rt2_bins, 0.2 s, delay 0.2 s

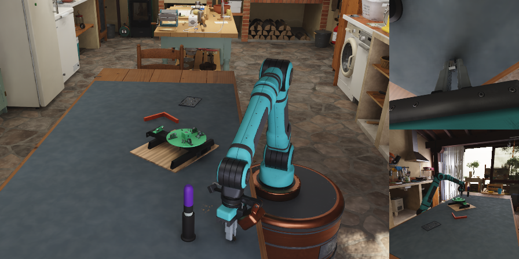R 323 796 18, -2 1 -100, -50 -87 0, 12. Base. Camera 379 1782 846, 6 -90 -43, -100 -7 1

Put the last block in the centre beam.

0 128 129 128 128 128 103 241 128 128 128
